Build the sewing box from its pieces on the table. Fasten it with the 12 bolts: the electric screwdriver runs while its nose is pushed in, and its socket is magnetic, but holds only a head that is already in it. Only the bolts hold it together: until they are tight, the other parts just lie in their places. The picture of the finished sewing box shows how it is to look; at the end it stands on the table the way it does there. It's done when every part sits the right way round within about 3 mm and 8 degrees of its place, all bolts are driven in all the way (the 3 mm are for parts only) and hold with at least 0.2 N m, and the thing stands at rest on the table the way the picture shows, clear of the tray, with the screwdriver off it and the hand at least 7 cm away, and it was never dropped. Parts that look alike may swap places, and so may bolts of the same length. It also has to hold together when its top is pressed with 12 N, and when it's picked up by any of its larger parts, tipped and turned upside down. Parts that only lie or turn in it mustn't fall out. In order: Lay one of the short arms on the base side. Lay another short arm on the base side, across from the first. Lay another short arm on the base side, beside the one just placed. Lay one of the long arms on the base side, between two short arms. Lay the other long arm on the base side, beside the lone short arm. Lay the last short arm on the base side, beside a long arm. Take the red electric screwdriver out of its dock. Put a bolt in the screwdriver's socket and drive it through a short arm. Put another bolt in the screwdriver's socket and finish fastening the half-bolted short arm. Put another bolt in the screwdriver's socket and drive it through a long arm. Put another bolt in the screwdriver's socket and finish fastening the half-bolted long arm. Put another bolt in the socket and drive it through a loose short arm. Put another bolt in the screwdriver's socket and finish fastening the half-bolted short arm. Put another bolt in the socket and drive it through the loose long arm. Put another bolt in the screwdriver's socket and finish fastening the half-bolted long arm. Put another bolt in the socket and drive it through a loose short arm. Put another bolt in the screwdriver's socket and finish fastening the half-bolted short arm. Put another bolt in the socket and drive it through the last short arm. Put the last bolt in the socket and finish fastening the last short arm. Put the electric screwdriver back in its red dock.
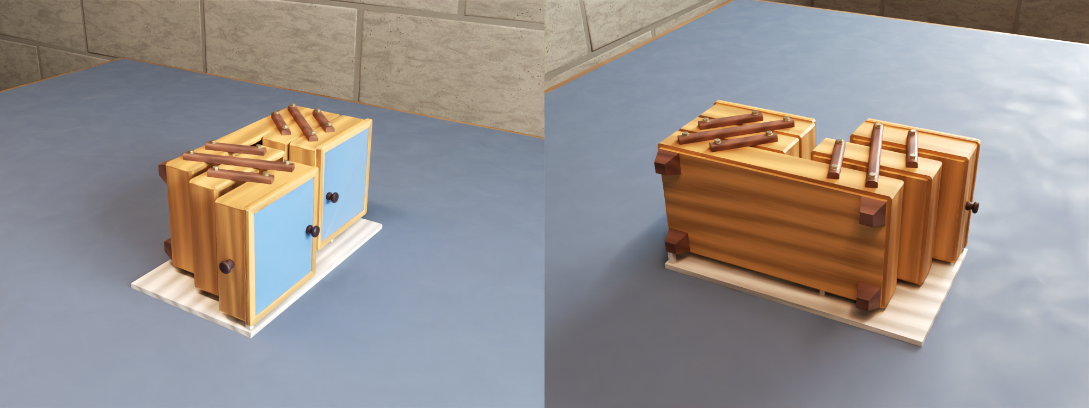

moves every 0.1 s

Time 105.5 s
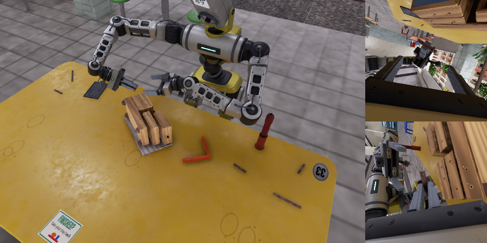C547 R443701495588543481454585474010e416657571 L459689488407526527474507404084e571688437

R500506495491492518500 L528495478513493487460
R500506494489490522500 L536494473516492484472
R499506492488489523500 L540494471518491483500
R499507492489487524500 L541493471518490482500
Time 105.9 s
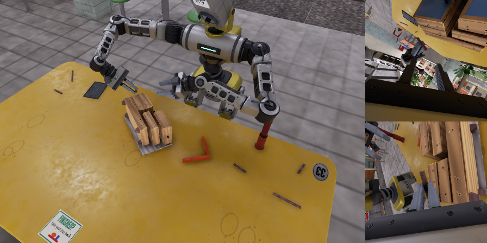C547 R443703492573566485436561453010e416655570 L475687476412541523492534406042e585679432

R498507492490485524500 L541492472518490482500
R497507492491484524500 L541494472518489482500
R497507491492483524500e499489487 L542496471518488483500
R498506491494482523500 L542499470516486483500
